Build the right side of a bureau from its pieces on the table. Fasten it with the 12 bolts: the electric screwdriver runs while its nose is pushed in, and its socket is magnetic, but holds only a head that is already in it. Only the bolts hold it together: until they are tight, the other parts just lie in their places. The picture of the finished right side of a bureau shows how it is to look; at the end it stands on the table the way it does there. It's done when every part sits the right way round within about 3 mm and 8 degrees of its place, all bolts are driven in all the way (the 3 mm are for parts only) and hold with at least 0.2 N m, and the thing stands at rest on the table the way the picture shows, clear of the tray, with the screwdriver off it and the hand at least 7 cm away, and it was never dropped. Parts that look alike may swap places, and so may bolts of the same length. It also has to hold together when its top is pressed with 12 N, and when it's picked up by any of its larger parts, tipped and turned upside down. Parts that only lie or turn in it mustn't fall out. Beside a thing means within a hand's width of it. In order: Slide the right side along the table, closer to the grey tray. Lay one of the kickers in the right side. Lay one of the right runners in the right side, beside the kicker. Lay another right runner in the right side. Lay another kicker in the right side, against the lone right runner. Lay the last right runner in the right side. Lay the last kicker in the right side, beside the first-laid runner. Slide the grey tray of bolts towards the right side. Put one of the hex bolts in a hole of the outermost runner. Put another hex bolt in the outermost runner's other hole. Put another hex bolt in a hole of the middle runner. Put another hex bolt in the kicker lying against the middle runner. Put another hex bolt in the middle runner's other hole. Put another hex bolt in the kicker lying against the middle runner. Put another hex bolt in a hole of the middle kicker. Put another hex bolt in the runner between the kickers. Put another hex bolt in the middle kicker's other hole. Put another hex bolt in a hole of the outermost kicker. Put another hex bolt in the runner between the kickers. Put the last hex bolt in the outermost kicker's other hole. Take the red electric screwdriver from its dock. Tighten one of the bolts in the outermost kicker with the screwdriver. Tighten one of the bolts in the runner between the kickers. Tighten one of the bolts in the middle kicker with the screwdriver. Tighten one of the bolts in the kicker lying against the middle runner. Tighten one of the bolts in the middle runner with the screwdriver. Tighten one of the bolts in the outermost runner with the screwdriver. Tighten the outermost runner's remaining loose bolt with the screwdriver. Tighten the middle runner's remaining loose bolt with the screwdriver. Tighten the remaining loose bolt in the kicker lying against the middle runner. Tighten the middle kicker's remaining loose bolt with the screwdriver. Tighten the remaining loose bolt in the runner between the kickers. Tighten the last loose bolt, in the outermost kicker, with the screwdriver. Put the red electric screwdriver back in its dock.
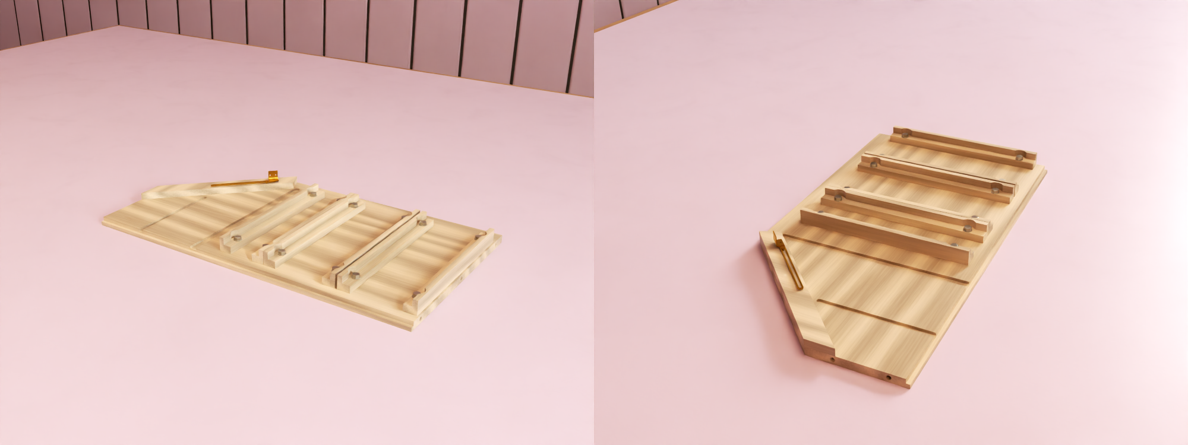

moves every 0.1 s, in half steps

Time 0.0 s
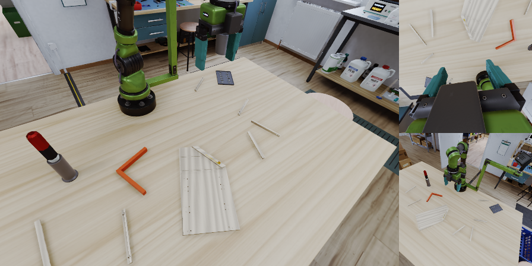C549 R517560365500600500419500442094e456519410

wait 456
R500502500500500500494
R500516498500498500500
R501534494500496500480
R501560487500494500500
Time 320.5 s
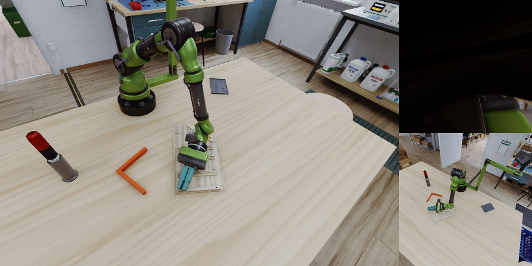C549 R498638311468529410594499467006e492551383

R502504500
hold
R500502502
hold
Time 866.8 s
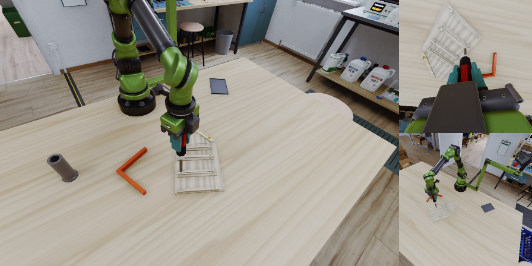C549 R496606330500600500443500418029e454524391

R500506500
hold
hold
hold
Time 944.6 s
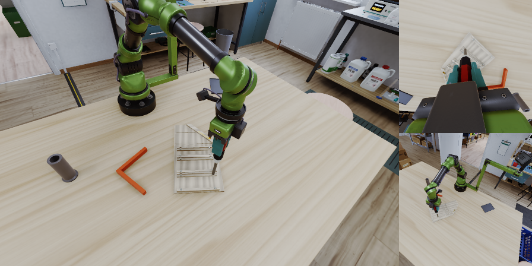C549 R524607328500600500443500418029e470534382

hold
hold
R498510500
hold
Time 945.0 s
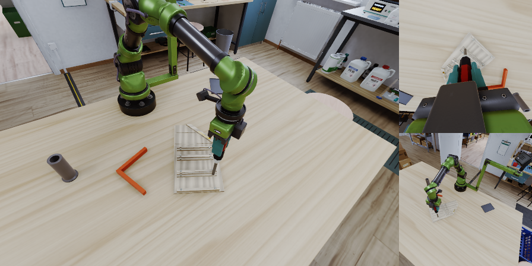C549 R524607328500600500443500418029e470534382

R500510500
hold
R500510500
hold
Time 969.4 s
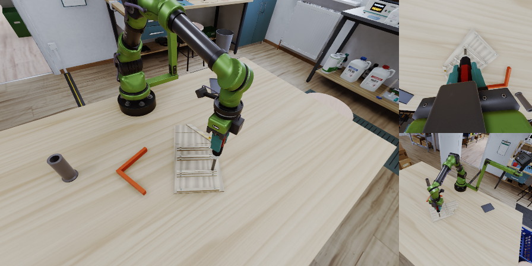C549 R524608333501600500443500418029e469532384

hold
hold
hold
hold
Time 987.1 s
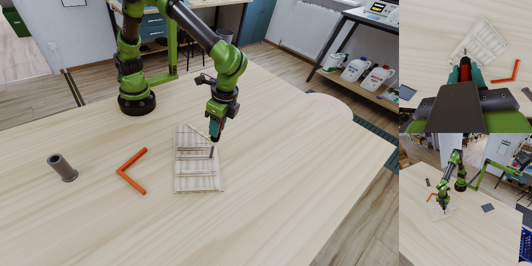C549 R523607346501600500443500418029e466526393

R500510498
R500510500500500500500
hold
hold
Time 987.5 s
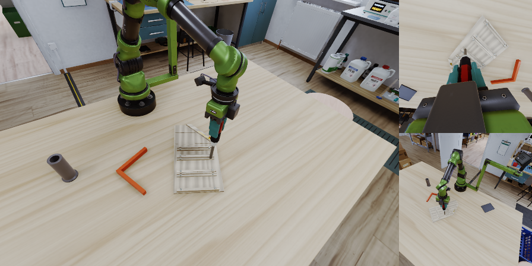C549 R523607345500600500443500418029e466527393

hold
hold
hold
hold
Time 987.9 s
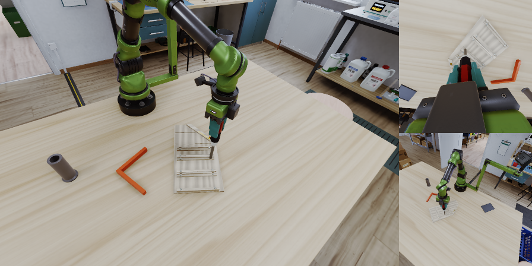C549 R523607345500600500443500418029e466527393

hold
R500508500
hold
R500508500
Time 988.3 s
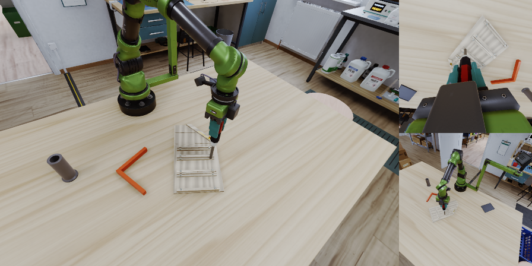C549 R523607345500600500443500418029e466527393

hold
R500510500
hold
hold
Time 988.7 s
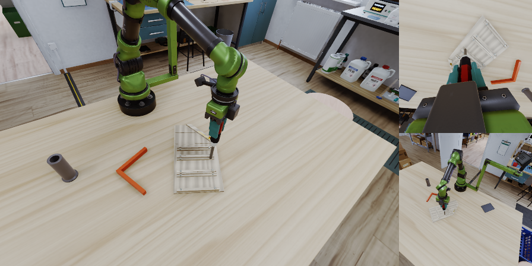C549 R523608345500600500443500418029e466527393

hold
hold
hold
R498510500
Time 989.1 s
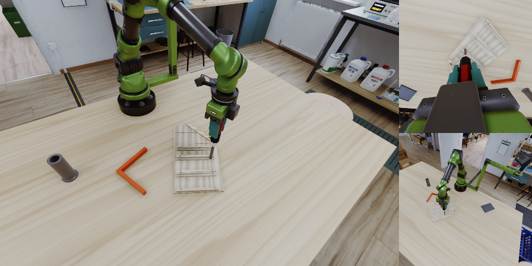C549 R523608345500600500443500418029e466527393

hold
hold
R500508500
hold
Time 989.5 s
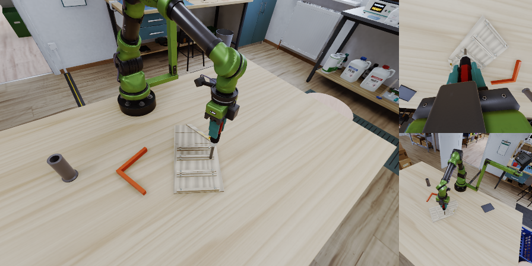C549 R523608345501600500443500418029e466527393

hold
hold
hold
R500510500
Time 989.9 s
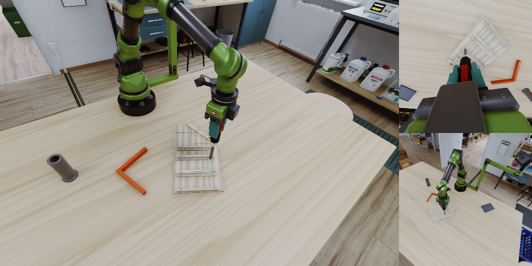C549 R523608345500600500443500418029e466527393

hold
hold
hold
hold
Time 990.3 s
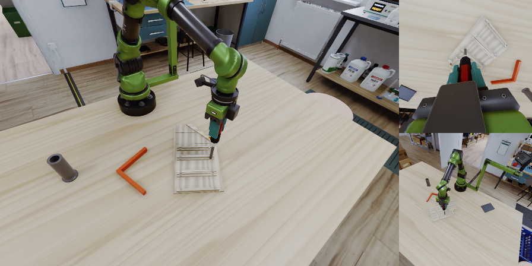C549 R523608345500600500443500418029e466527393

hold
hold
R500512500
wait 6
R498508500
R498500499
R495494497502500500500
R491498490505500497500
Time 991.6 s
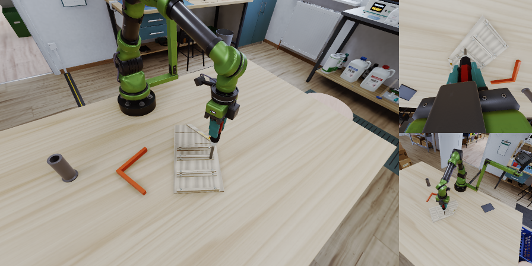C549 R523607345501600501443501418029e466526393

R488502482509500494500
R485502479512500491500
R482504477514500490500
R482506476516500488500
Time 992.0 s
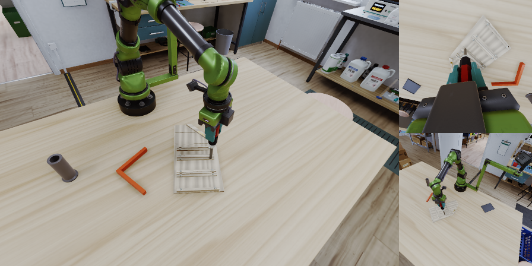C549 R521607342508599509444512418029e463528388

R482506476516500488500
R482508476516500488500
R482508476516500488500
R482510477516500490500
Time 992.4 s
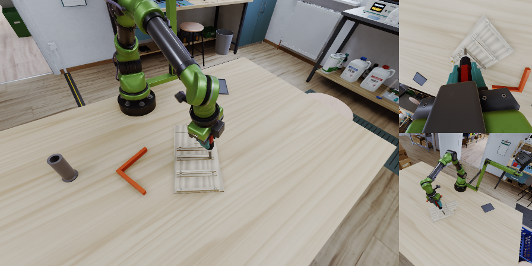C549 R516609336519595525446531422029e460531381

R485508481512500491500
R489508486511500493500
R491502490509500494500
R494490493
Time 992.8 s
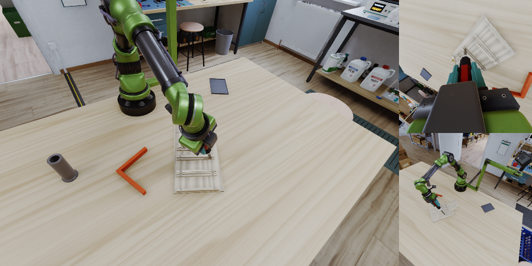C549 R514610333526591534449542425029e458534375

R500478500497500503500
R511472514488500509500
R520470530481500515500
R526474541476500518500
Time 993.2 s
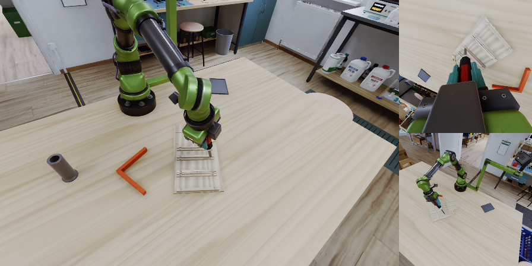C549 R515606335521593528447536423029e460531381

R531480544474500519500
R532484546474500519500
R529488544476500518500
R523494536479500515500
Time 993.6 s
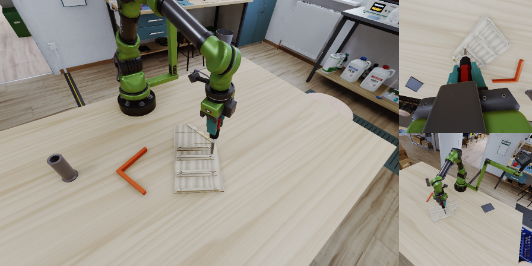C549 R522602345506600507443509418029e463526392

R516498523486500510500
R507498511
R501498504499500502500
hold
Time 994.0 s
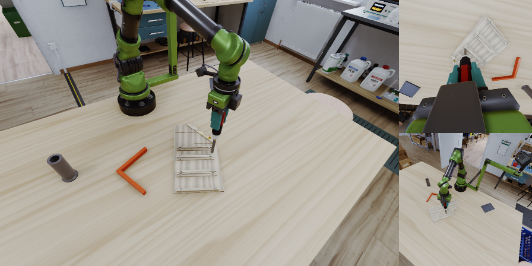C549 R524602349501600500443500418029e464525395

hold
hold
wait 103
R498500500
R494508501
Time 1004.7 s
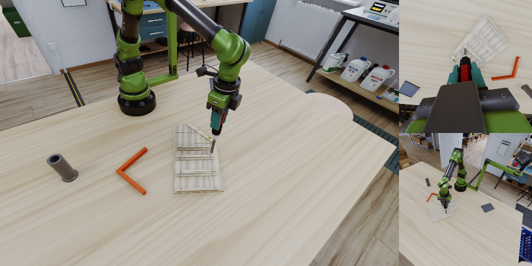C549 R524602349500600500443500418029e464525395

R492512502
R494512501
R496508501
hold
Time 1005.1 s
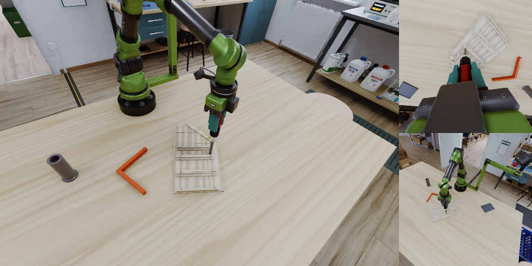C549 R523605349500600500443500418029e464525395

hold
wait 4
R502500500
hold
R502500501
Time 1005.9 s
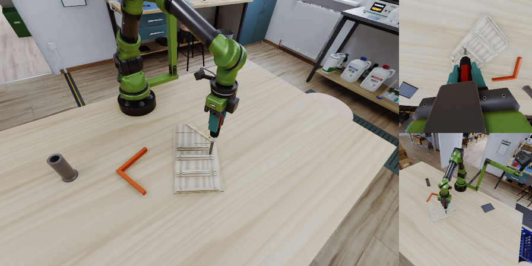C549 R523605349500600500443500418029e464525395

R500500502
R500502500
R500502500
R500504500
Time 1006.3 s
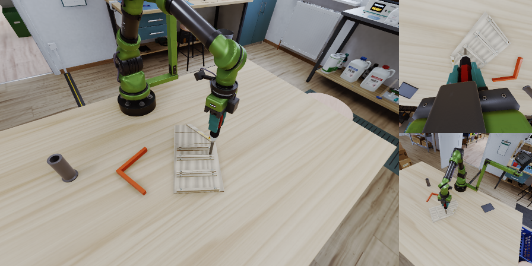C549 R523605349500600500443500418029e464525395

hold
R500506502
hold
R500506502
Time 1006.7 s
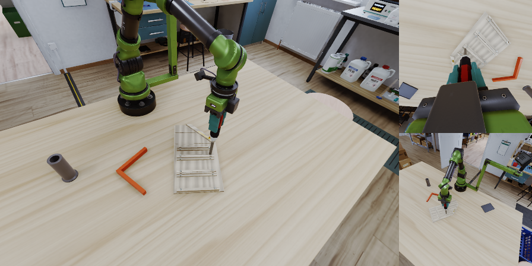C549 R523605349500600500443500418029e464525395

hold
R500508502
hold
hold
R500508500
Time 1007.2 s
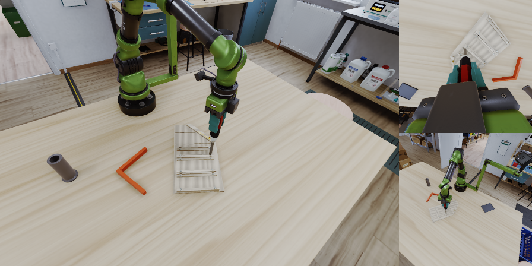C549 R523606349500600500443500418029e464525395

hold
hold
hold
hold
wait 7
